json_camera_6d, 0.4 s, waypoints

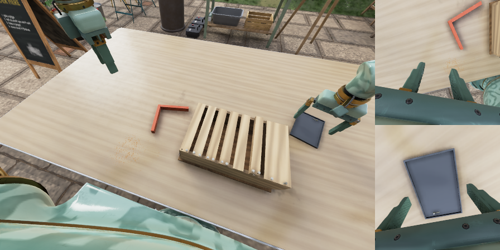R 474 -8 509, 0 55 84, -80 -51 33, 110. L -215 -166 366, 0 55 83, 67 62 -41, 49. Base. Head 18 57. Camera 461, 0 -55 -84
{"right": {"position": [0.474, -0.008, 0.509], "rotation": [-0.605, 0.667, -0.436, -0.796, -0.505, 0.332], "gripper": 0.110}, "left": {"position": [-0.215, -0.166, 0.366], "rotation": [0.745, -0.557, 0.367, 0.668, 0.621, -0.412], "gripper": 0.049}, "base": [0.000, 0.000, 0.000], "head": [0.313, 0.993]}

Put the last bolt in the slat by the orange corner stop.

{"right": {"position": [0.475, -0.019, 0.492], "rotation": [-0.626, 0.653, -0.427, -0.780, -0.529, 0.334], "gripper": 0.110}, "left": {"position": [-0.215, -0.166, 0.366], "rotation": [0.745, -0.557, 0.367, 0.667, 0.621, -0.411], "gripper": 0.049}, "base": [0.000, 0.000, 0.000], "head": [0.313, 0.993]}
